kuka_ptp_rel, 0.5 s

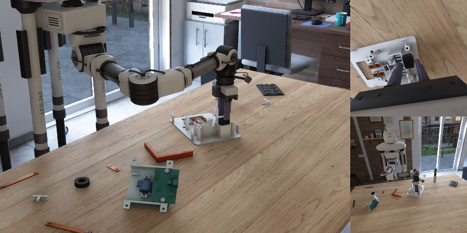R joints 21 85 -84 105 87 -97 23, 665 255 91, 0 0 -100, 87 -49 0, 33. Torso joints 576. Base. Camera 1582 -1219 779, -57 73 -37, 79 61 0

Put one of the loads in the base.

PTP_REL {A1 -0.09, A2 0.47, A3 0.77, A4 -0.03, A5 0.65, A6 -0.62, A7 0.09}
